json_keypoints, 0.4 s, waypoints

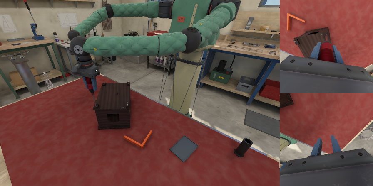R 801 -586 1041, 0 0 -100, 70 -71 0, 30. L 992 -112 1079, -1 0 -100, 34 -94 0, 36. Base. Camera 1266 454 1434, -63 -53 -56, -65 76 1
{"right": {"points": [800.6, -586.3, 1161.3, 782.9, -568.4, 1041.3, 818.2, -603.9, 1041.2]}, "left": {"points": [993.9, -112.3, 1199.0, 1001.8, -138.8, 1078.9, 982.8, -85.7, 1079.2]}, "base": [0.0, 0.0, 0.000]}

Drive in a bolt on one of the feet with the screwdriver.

{"right": {"points": [800.4, -586.4, 1161.6, 782.7, -568.3, 1041.7, 818.0, -603.8, 1041.6]}, "left": {"points": [993.4, -108.1, 1193.8, 995.7, -118.5, 1073.8, 988.9, -99.7, 1073.7]}}
